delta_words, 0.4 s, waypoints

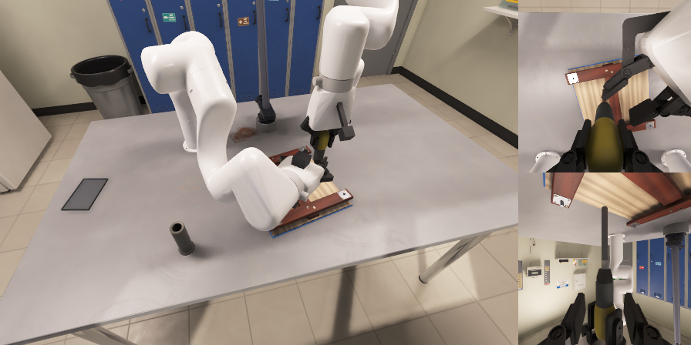R 136 432 474, 52 26 81, -84 0 54, 50. L 164 391 516, -2 100 0, -98 -2 -21, 34. Camera 658, -1 71 71, 100 2 0

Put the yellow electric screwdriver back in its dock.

R right 2 away 2 tipaway 0 L right 1 up 1 tipaway 0 close 34
